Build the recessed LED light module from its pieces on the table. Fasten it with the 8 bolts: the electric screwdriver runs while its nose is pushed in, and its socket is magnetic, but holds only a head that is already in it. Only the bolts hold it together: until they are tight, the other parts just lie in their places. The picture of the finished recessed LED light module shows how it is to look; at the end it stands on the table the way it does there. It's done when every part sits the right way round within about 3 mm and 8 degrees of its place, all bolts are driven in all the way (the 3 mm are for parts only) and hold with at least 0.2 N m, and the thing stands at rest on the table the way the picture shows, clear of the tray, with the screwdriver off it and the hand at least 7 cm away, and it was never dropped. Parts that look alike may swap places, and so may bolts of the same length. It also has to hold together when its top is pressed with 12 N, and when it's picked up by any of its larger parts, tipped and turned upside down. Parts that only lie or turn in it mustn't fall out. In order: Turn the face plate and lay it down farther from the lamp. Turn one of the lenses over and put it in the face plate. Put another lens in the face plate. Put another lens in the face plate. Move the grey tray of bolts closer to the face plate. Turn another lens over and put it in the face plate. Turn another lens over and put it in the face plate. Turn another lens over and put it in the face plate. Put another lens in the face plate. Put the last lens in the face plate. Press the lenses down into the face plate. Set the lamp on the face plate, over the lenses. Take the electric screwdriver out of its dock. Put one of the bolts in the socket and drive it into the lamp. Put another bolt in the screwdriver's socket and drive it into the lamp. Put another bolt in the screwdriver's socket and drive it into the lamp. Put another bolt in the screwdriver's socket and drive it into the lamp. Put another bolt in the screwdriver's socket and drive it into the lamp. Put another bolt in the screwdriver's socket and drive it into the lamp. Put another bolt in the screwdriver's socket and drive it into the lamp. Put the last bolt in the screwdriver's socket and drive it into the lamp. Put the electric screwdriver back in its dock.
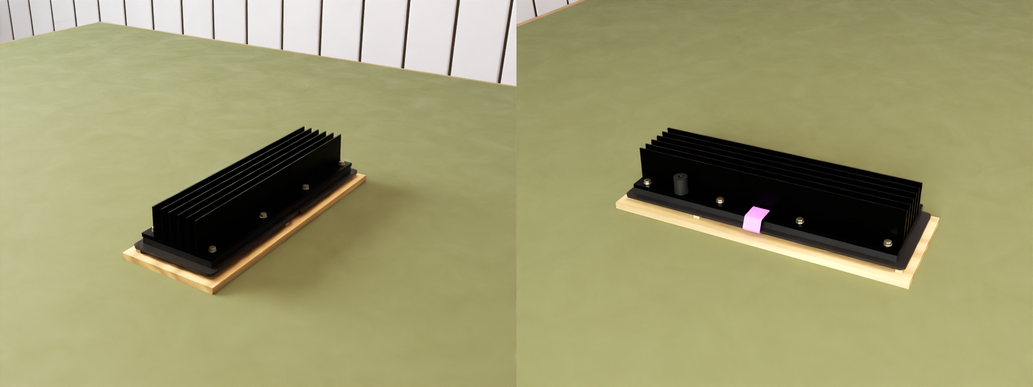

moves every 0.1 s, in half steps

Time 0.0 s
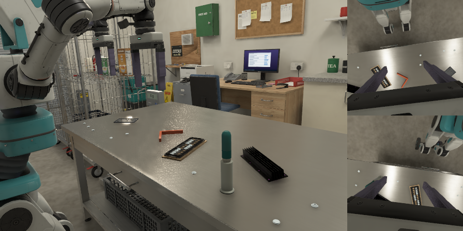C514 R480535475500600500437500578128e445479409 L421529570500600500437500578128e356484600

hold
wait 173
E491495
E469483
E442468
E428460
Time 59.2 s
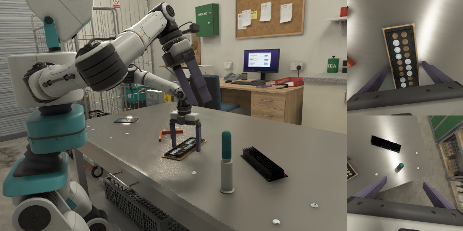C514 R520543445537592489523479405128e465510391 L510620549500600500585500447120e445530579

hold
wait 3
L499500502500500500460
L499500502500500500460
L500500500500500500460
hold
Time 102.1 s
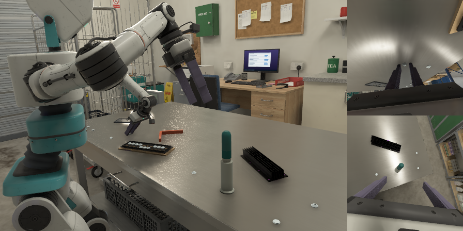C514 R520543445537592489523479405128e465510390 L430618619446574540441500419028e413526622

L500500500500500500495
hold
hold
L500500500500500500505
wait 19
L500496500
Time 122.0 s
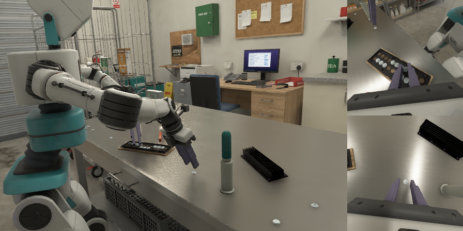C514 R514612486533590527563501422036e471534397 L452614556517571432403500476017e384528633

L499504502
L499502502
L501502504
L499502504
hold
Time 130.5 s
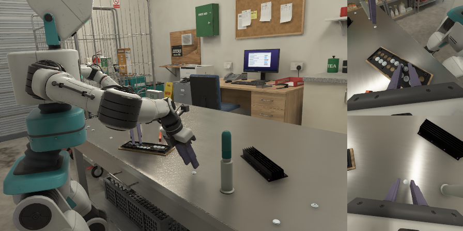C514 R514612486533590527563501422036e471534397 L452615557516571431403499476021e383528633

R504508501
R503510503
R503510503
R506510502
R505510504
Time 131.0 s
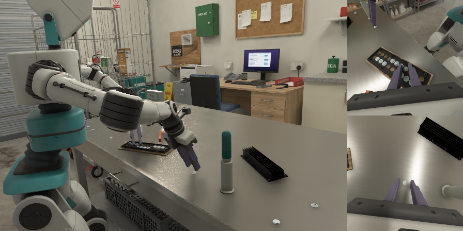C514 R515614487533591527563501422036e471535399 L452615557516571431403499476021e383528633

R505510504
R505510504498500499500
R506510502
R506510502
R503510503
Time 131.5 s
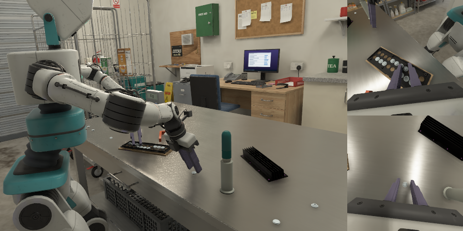C514 R517617488533591527563500422036e472537400 L452615557516571431403499476021e383528633

R501508503
R502506501
R501504498
R500504500
R500504500
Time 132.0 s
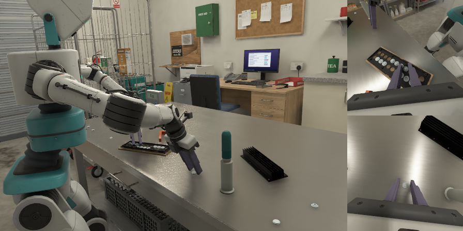C514 R517619488533591527563500422036e472537401 L452615557516571431403499476021e383528633

R500506500
R500506500
hold
R500506500
R500500500
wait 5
R500500500500500500496
hold
R500500500500500500496
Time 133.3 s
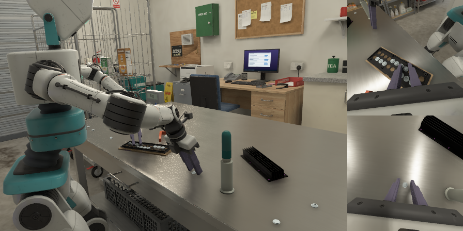C514 R517619488533591527563500422036e472538401 L452615557516571431403499476021e383528633

hold
R500500500500500500496
hold
R500500500500500500496
hold
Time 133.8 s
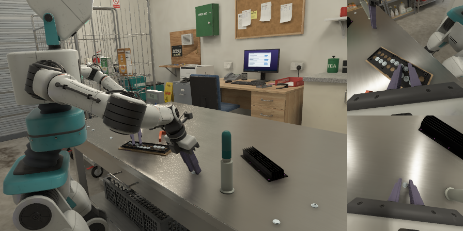C514 R517619488533591526563500422025e472538401 L452615557516571431403499476021e383528633

R500500500500500500496
hold
R500500500500500500496
hold
R500500500500500500496
hold
R500500500500500500496
R500500500500500500505
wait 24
L500498500
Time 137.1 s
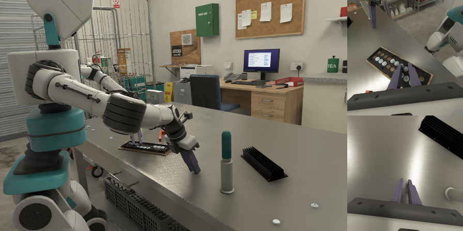C514 R517619488533591526563500422018e472538401 L452615557516571431403499476021e383528633

R500490500 L500490500
R499478502 L499480502
R495466509503490499500 L496470505502500501500
R490460518503478497500 L489464513504498501500
R482460534506464496500 L474466527506496502500
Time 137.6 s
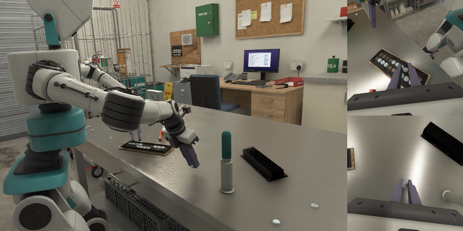C514 R516612490532590530569500428018e472535399 L451608559517572432403499475021e380525634

R474468548508454494500 L458472545509494503500
R470476560511448493500 L449480559511494504500
R466482565510446495500 L444490568511494504514
R463488568510448495500 L439496568513494504500
R459492567511448497500e517500527 L438498566513496504500
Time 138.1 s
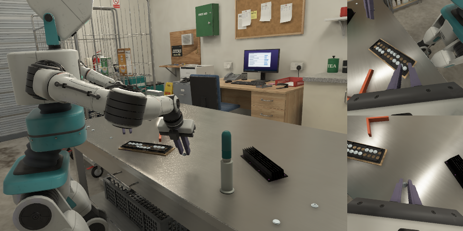C514 R508606504519586548593500464018e473534402 L438604573519578441405500470021e357522633

R455496565511448497500 L440500567511496504500
R457496566511450497500 L441504569511494506500
R459498567511450499500 L439508570513494506500
R462500565510450501500 L439512570513494506500e438506471
R462502563511448504500 L443516565513494506500
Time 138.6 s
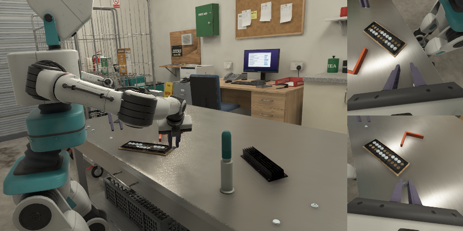C514 R495605524490579561599500516018e479538414 L420605594518586453407500463035e336523626

R463502561511448504500 L445520558511494506500
R466504558509450503500 L455524546509496505500
R470508551509454503500 L468524534509496505500
R478512541509460503500 L480520521
R484512530506468502500 L489512513504500501500
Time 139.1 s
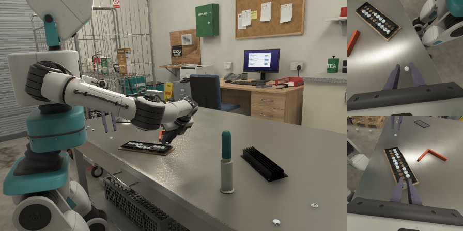C514 R487607539459572556581501559018e482547435 L409611605517590460409499459035e328522622

R487508519504478501500 L496506507
R492506510502486501500 Le497506497
hold
R499500502
hold
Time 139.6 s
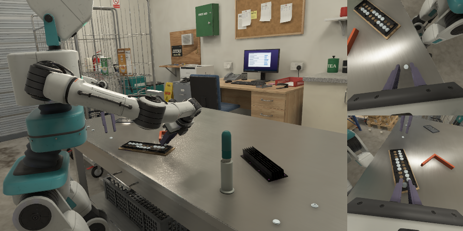C514 R485608542452571552573500568018e482548442 L408611606517591461408500460035e328523622

hold
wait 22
R497502501
R492510506
R487516506
R489518507
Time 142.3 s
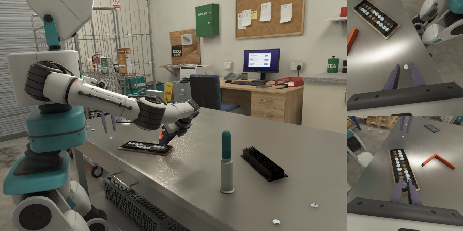C514 R483610543452571552574500568018e481549443 L408611606517591461408499460035e328523622

R492518506502500501500
R495518503
R501514498
R503508497
R503504499
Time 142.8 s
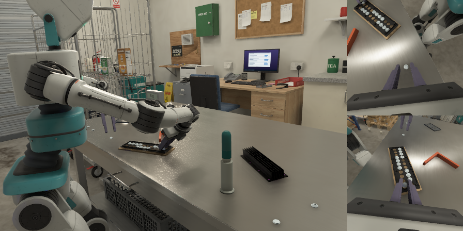C514 R483614544452570552574500568018e480551443 L408611606517591461408499460035e328523622

R503502499
R503502497
R503502497
hold
R503502499
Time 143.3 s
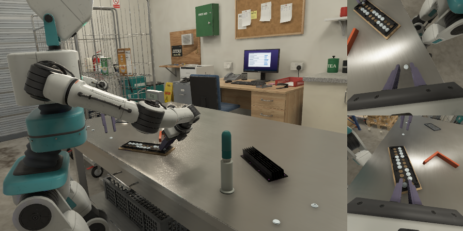C514 R483615543452570552574500568018e480551443 L408611606517591461408499460035e328523622

R503502499500500500515
R503502499498500499504
hold
R501502498
hold
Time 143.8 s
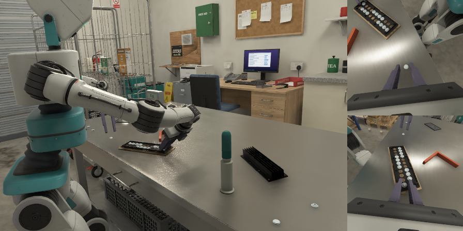C514 R483615543452570552574500568021e480551444 L408611606517591461408499460035e328523622

hold
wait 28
L500504500
L501506498
L499508496
L500510494
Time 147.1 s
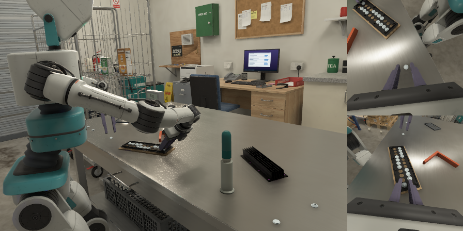C514 R483615543452570552574500568021e480551444 L408612606517591461409499460035e328523622

L502510494
L504510495
L501512496
L501512496
L503510497
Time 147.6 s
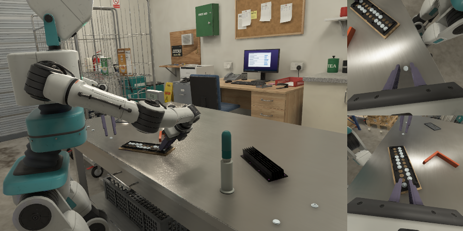C514 R483615543452570552574500568021e480551444 L409616605516591461408499460035e330523623

L501508496
L501510496
L501510496
L501506498
L500504500
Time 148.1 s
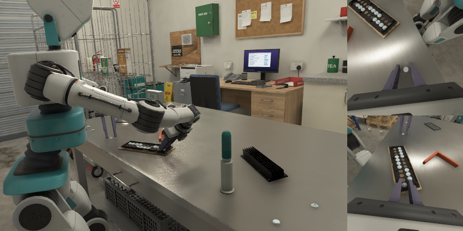C514 R483615543452570552574500568021e480551443 L409618604516591461408499460035e331523624

hold
L500504500
hold
L500504500
L500504500
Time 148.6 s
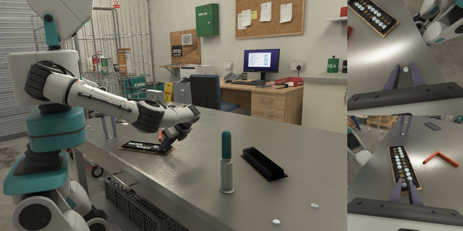C514 R483615543452570552574500568021e480551444 L409619604517591461408500460035e332523624

L500506500
L500508500
R500500500 L500500500
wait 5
L500500500500500500496
hold
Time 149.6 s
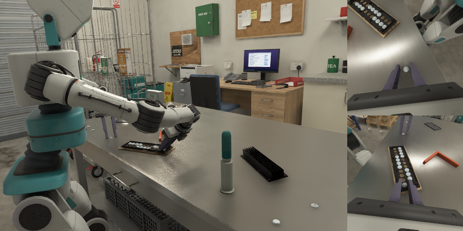C514 R483615543452571552574500568022e480551443 L409619604517591461408500460035e332522624

L500500500500500500496
L500500500500500500505
L500500500500500500505
L500500500500500500505
L500500500500500500505
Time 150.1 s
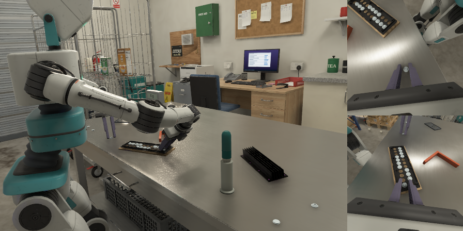C514 R483615543452571552574500568022e480551443 L409619604517591461408500460021e332522624

L500500500500500500505
L500500500500500500505
L500500500500500500505
L500500500500500500505
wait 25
R500490500 L500492500
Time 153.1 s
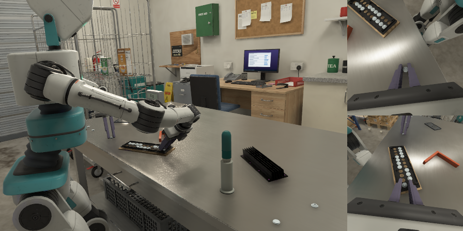C514 R483614543452571552574500568022e480551443 L409619604517591461408499460017e332522624

R501480498 L501480498
R503470491500506500500 L507464492498500499500
R507464479499512497500 L514456482494502498500
R517466461497522495500 L531456464491506497500
R522468446496534492500 L546462450487508494500
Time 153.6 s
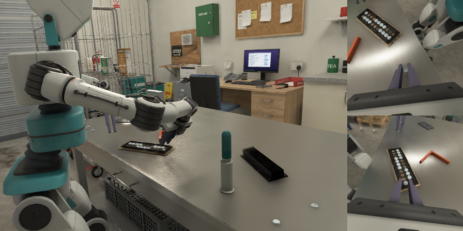C514 R486606537462573557582499557022e481547433 L414609598517588456407499462017e331522624

R525466437496540492500 L555472440485508493500
R525464430494544494500 L560482433485508495500
R526464427494546494500 L559492431485506495500
R526466427492544493500 L557498430487506494500
R526462427491544495500 L557500428487506494500
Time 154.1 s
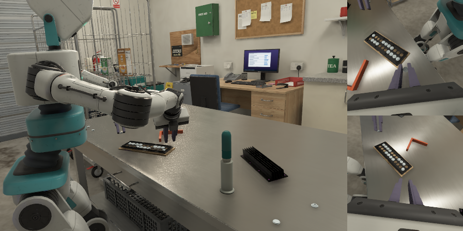C514 R493597519490578562597494522022e476536406 L429605581518582445405499468017e348523631

R525462424491546497500 L559500431485508495500
R525466424491546497500 L557504437485506495500
R526466427489546496500 L552508444487506496500e577502509
R528464427488546498500 L542510455491506495500
R530462428490546499500 L532512466493504496500
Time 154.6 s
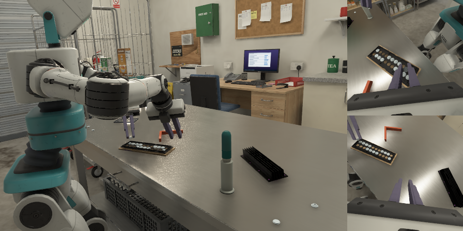C514 R501586496522584550596490474022e466526391 L444607563516573434403500476017e370524635

R528464427489548501500 L520510477492502497500
R531460426487548500500 L513506487
R531462426487546500500 L506504496
R529464425489546503500 L503500499
R527464425488548504500
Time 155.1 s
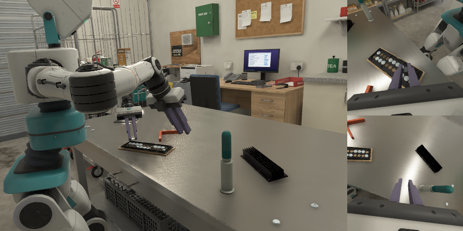C514 R509575475539588527575486436022e461521385 L446608561517571431403500476017e374526634

R527466425488548504500
R526464427490546505500
R526464427490546505500
R526464428490546505500
R522466434491542508500
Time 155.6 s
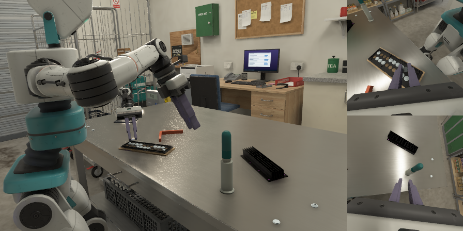C514 R516566456542591503545482412022e461518385 L446608561517571432403500476017e374526634

R520474446492534506500
R516482459494526504500e506486508
R512486470497520503500 Le504496501
R509488478497514501500
R506496489497508501500
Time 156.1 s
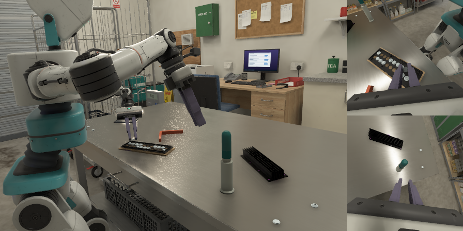C514 R520560445537592489523480405022e462515387 L447608561517571432403500476017e375526634

hold
hold
hold
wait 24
L501502498
L501508490
